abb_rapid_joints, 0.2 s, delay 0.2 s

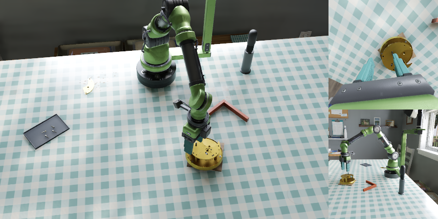R joints -17 32 -7 90 -17 68 -56, 459 83 868, 1 -5 -100, -74 67 -4, 54. Camera 1229 -98 1974, -64 7 -76, 11 99 0
MoveAbsJ [-16.7,31.9,-7.1,89.8,-17.4,68.3,-56.5], vmax, fine, tool0;
g_MoveTo 54.0;

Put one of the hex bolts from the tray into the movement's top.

MoveAbsJ [-11.5,28.7,-9.9,94.4,-25.2,65.5,-67.4], vmax, fine, tool0;
g_MoveTo 32.2;
